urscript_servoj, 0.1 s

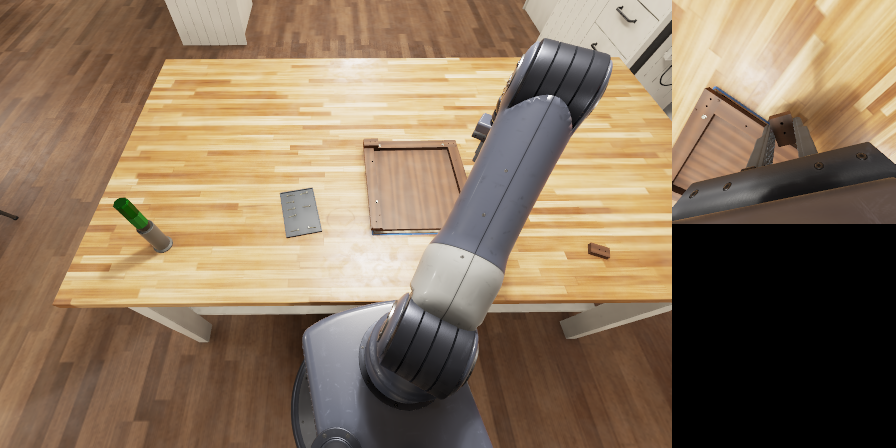R joints 41 60 56 -1 64 5, 502 -391 831, 0 0 -100, -72 -69 0, 28. Torso joints 471. Base. Camera 8 137 1481, 50 -11 -86, -22 -98 0
servoj([0.7225, 1.0529, 0.9800, -0.0088, 1.1094, 0.0821])
rq_move(190)
set_torso([0.471])
set_base([0.000, 0.000, 0.0000])

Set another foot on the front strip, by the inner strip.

servoj([0.6660, 1.1034, 0.8659, -0.0041, 1.1659, 0.4595])
rq_move(215)
